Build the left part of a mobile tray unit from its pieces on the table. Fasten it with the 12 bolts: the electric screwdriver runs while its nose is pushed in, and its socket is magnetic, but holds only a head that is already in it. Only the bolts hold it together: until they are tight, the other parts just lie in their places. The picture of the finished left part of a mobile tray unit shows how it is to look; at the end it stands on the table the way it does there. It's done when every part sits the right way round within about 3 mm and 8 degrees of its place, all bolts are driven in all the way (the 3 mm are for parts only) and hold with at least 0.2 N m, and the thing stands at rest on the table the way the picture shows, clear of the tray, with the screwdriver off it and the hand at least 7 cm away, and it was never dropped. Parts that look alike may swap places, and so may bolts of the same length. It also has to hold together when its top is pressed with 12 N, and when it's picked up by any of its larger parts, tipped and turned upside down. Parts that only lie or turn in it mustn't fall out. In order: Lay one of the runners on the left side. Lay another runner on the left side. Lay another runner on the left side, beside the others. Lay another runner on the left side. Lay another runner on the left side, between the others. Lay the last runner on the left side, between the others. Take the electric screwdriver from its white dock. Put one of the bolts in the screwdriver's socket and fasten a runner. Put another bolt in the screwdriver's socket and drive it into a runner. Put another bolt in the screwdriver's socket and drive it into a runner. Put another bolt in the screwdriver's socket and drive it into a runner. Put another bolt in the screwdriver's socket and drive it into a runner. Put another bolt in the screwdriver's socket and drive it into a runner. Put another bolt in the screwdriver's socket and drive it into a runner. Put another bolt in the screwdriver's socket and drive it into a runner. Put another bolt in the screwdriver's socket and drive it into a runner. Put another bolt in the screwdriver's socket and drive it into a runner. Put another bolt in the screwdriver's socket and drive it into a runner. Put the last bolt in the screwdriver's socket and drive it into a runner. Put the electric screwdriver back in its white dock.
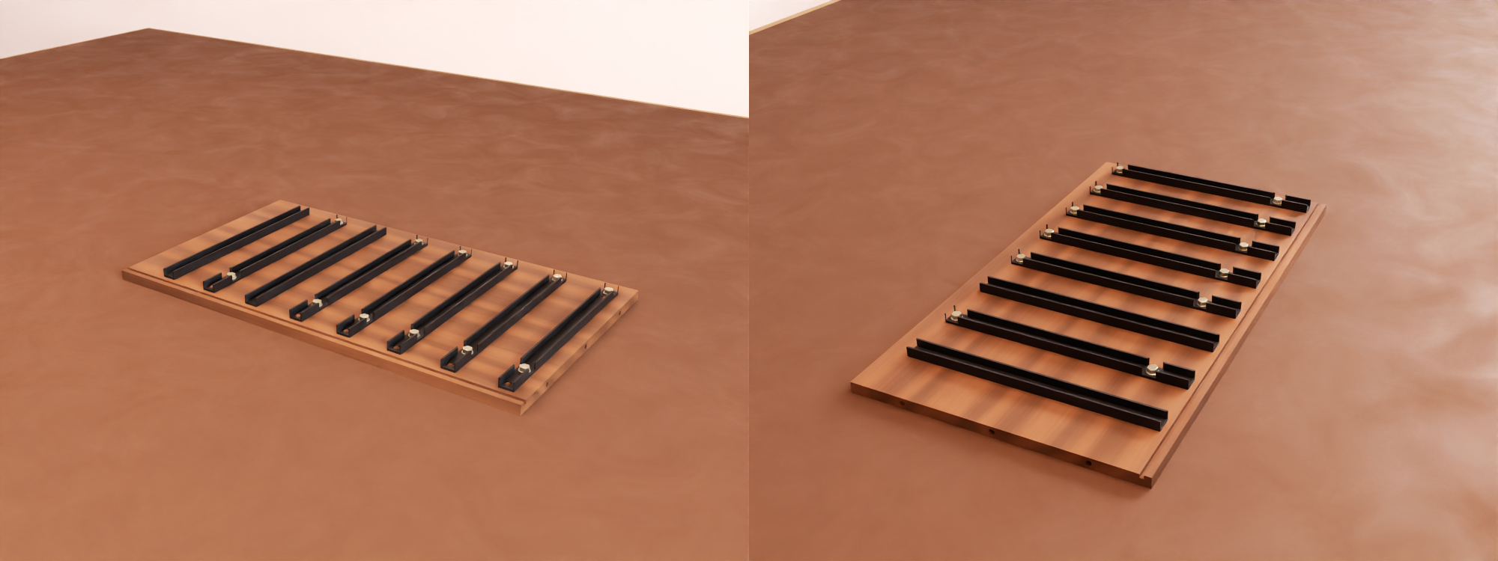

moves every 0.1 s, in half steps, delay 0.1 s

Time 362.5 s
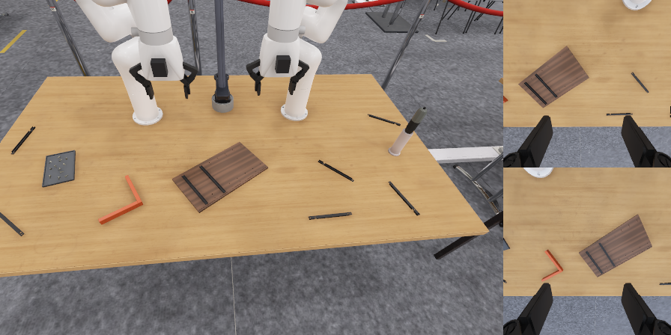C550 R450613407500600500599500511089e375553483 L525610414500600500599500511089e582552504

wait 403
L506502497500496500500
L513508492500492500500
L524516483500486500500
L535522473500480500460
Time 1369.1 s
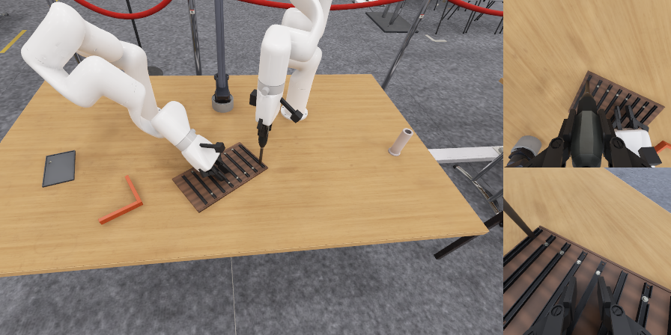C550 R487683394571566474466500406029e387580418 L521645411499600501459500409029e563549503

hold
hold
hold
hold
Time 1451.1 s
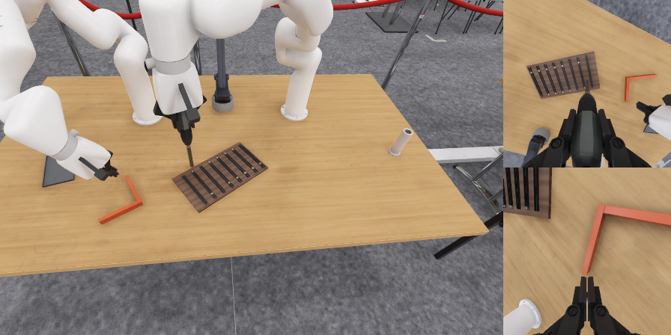C550 R401670382538589525438545436002e349570459 L464614381500600501412501452029e538565455

R547488490527528505500
R545490490527528505500
R545494492527526505500
R547496492527524505500
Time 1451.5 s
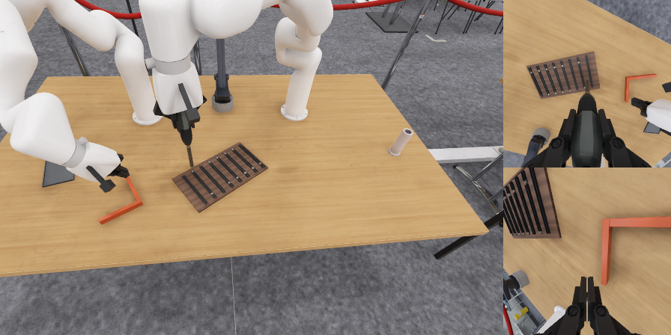C550 R411668380541584535425553460002e353571450 L464614381500600501412501452029e538565455

R548496494527524507500
R546498494527526507500
R548498494527526509500
R545500492527524509500
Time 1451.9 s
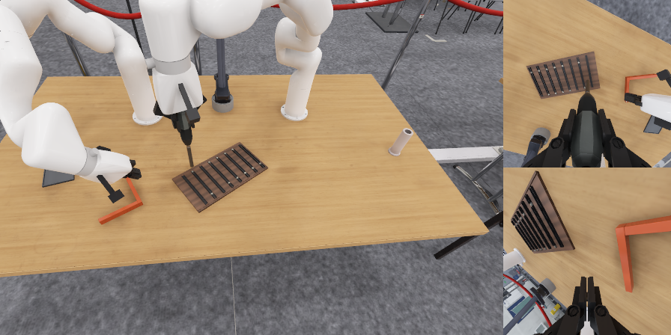C550 R421667378544578544417554486002e357573441 L464614381500600501412501452029e538565455

R547498492527522509500
R548500496528522511500
R548500496528522513500
R546502496528522513500
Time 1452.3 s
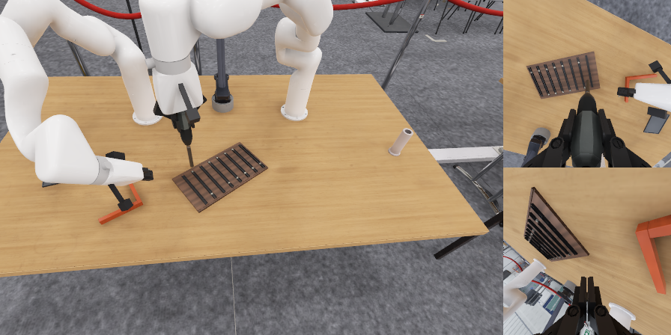C550 R432667377546572552413548511002e362576432 L464614381500600501412501452029e538565455

R548504494530522512500
R550504494530520512500
R550504494530520512500
R545502492528520515500
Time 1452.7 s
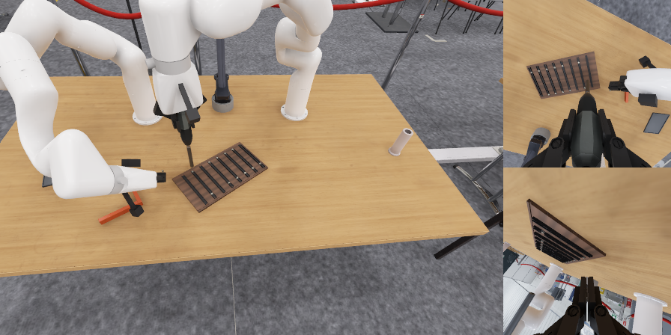C550 R442668376548564559412535534002e367582424 L464614381500600501412501452029e538565455

R547504492530518514500
R547504492528518515500
R546504494528516517500
R548500496526514515500
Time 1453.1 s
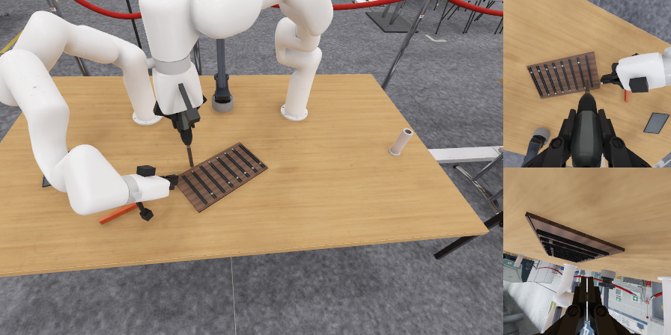C550 R451668374550556566415515551002e373588417 L464614381500600501412501452029e538565455

R547498504524512513500
R539496509517510510500e525504489
R530490514511506507500
R522488517506504503500
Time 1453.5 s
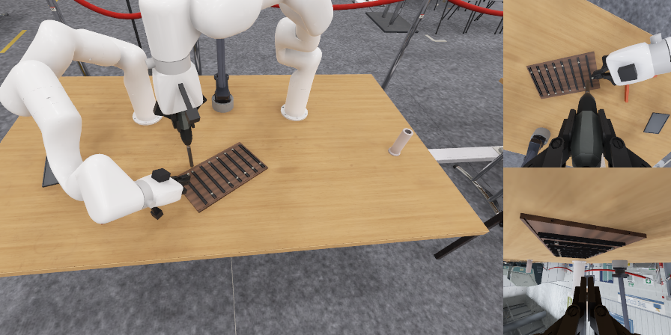C550 R460667376550551570418501557002e378590414 L464614381500600502412501452029e538565455

R512492515
R505496509
hold
hold
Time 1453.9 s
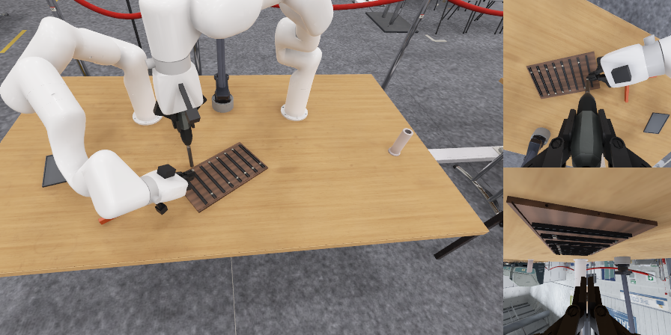C550 R462666378551550570419500558002e378588415 L464614380500600502412501452029e538565455

hold
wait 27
L500502502500502500500
L500508502500504500500
L500514502500506500500
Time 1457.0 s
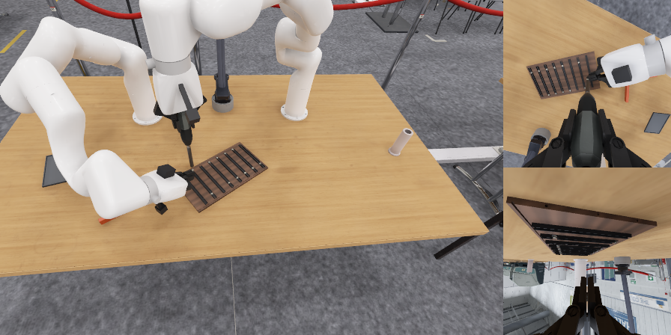C550 R462666378551550570419500558002e378588415 L464615381500600502412501453029e539565455

L500514500500508500500
R500498500 L498510500500508500500
L498508502
L500506502
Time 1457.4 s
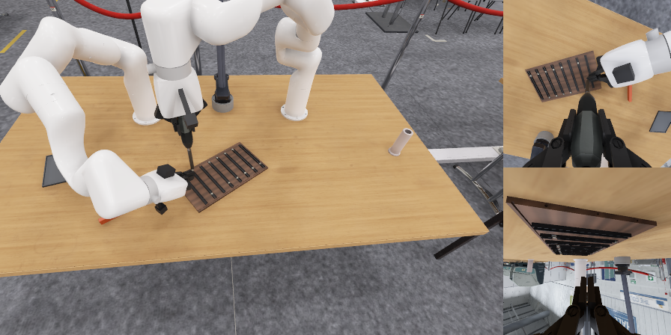C550 R462666378551550570419500558002e378588415 L464618381501600502409501458029e539565455

L500504500
L500502498500496500500
L500504500500490500500
L500504500500484500500
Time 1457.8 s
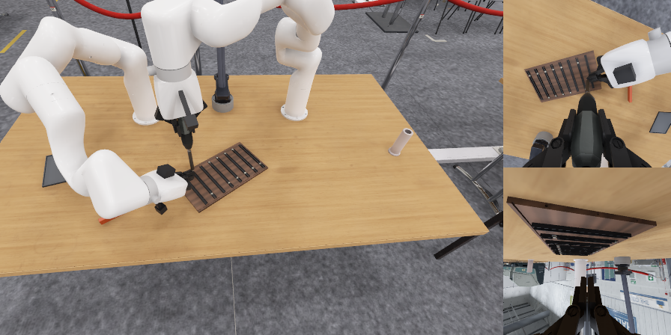C550 R462666378551551570419500558002e378588415 L464619381500600502411501455029e539564455

L500502500500482500500
L500502500500484500500
L502504500500486500500
L500502500500490500500
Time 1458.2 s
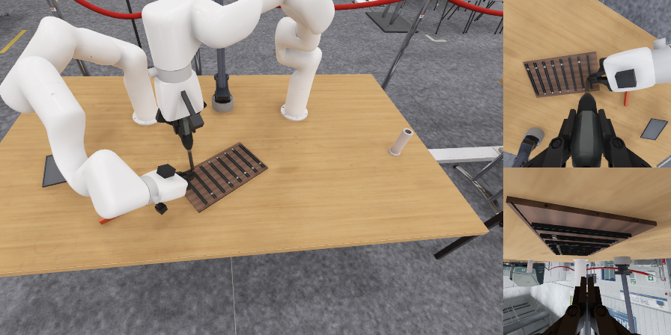C550 R462666378550551570419500558002e378588415 L464619381500600502417501444029e539564455

R500498500502500500500 L500500500500494500500
hold
L500502500
hold
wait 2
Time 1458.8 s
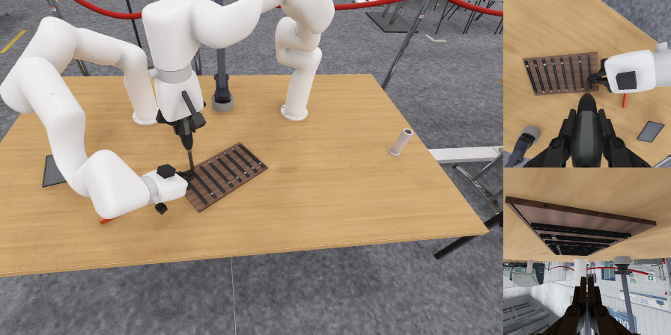C550 R462666378550550570419500558002e378588414 L464619381500600502418501442029e539564455

hold
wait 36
R500500500500500500514
R500500500500500500503
L500500500
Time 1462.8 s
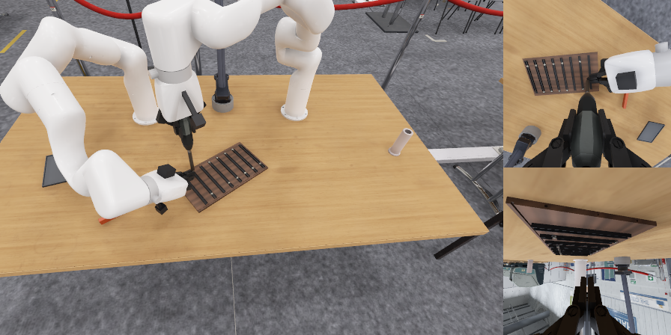C550 R462666378550551570419500558011e378588415 L464620381501600502418502442029e539564455

R496502497 L502492502
R496504497 L507490507
R498504498498502502500 L512494519
R507504509495504505500 L520498534
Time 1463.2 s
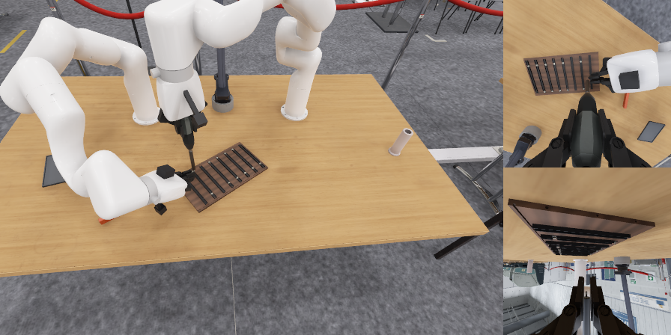C550 R461667378550551570419500559008e378588415 L466620383500600502419501442029e541562457

R517504524489506509500 L533498550
R530506545486508514500 L545502565
R540506563480514519500 L556508576
R548508579478516521500 L559512583
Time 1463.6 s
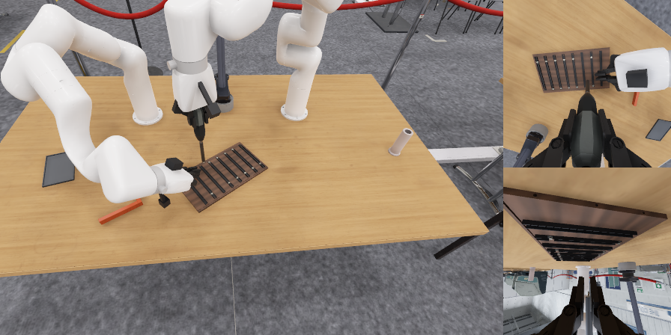C550 R467668386549562561423498564008e379577421 L474621396500600501418501442029e549553471

R555512586476518521500e539414572 L561516585
R553520580476518521500 L559524583
R549528568478516519500 L559528583
R537534556482514514500 L557528583
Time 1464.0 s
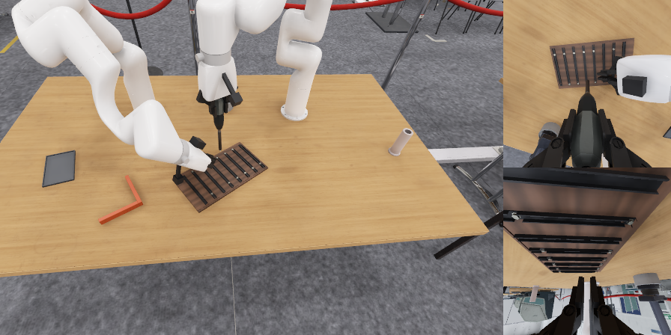C550 R479672402545577545431498572008e388563434 L487626414500600501418501442029e557549493

R523536537485510510500 L554530580
R515534526491506507500 L550530574
R508532515 L542530563
R501526506498502500500 L531530551
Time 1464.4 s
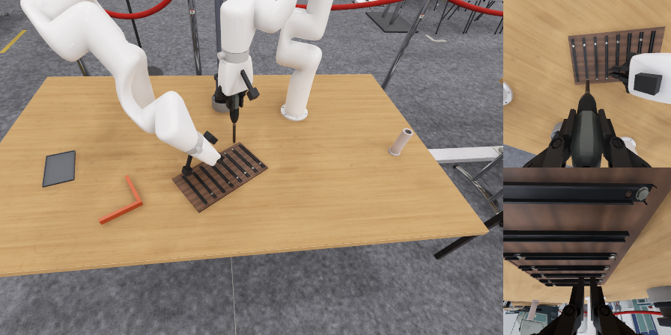C550 R482679408542583537435499576008e392562434 L498633429500600501418501442029e563550511

R498518500 L518530534
R500512498 L511530521
R500508498 L503524508
L501518504
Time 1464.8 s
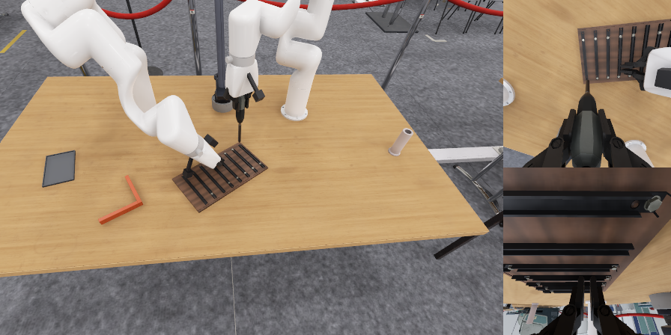C550 R482682408543583537435500576008e392564432 L500639434500600502418501442029e565551515

L500512502
hold
L500502500
hold
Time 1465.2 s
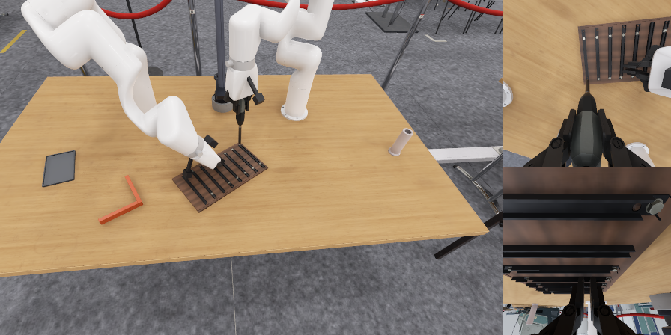C550 R482682408543583537435500576008e392564432 L500641435500600502418501442029e564551515

hold
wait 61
R502502498 L500502500
R502506498 L502504500
R500506500 L502506502
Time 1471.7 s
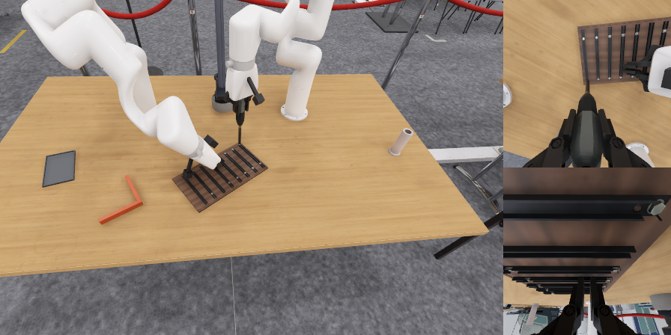C550 R482683408543583537435500576008e392564432 L501642435500600502418501442029e564551514

R498506502
R501508504 L500502500
R500508502 L500504500
hold
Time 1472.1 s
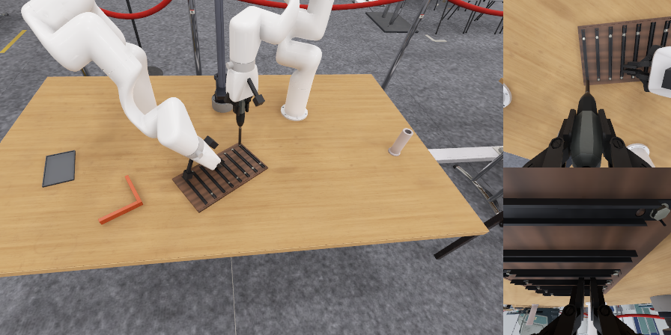C550 R482683408543583537435500576008e392564432 L501643435500600502418501442029e564551514

hold
hold
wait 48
L500502500
L502508504
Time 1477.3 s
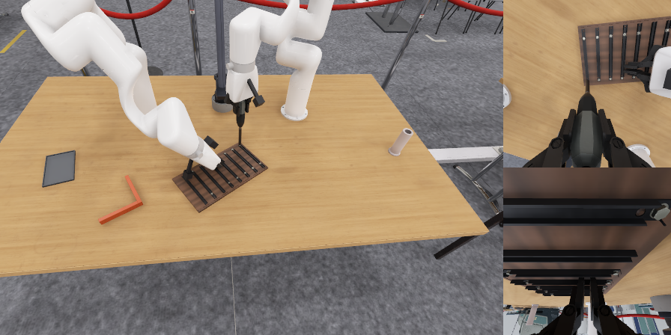C550 R482683408543583537435500576008e392564432 L501643435500600501418501442029e564551514

L505512505
L504512503
L504514503
hold
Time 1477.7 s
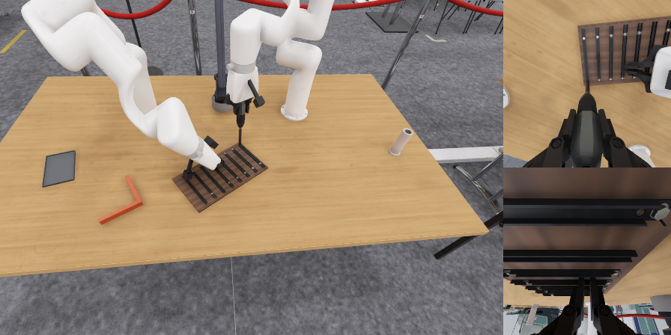C550 R482683408543583537435500576008e392564432 L501644435500600501418500442029e564551515

L502512504
hold
L502512504
hold
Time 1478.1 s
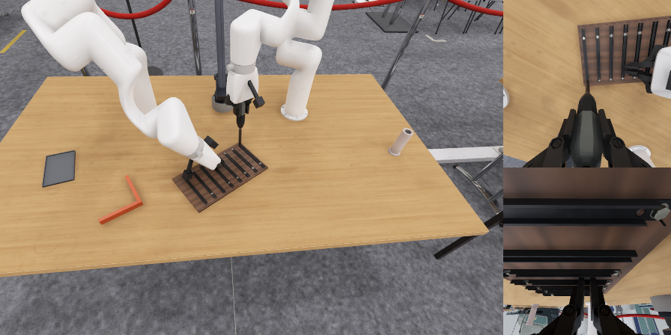C550 R482683408543583537435500576008e392564432 L501644435500600501418500442029e564551514

L502512504
hold
L502512504
hold
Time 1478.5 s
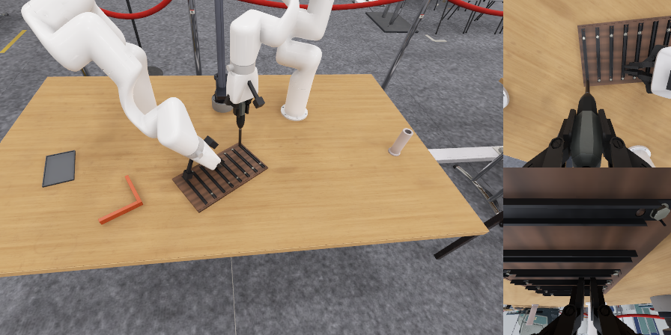C550 R482683408543583537435500576008e392564432 L501644435500600501418501442029e564551514

L505512505
hold
hold
L502512504
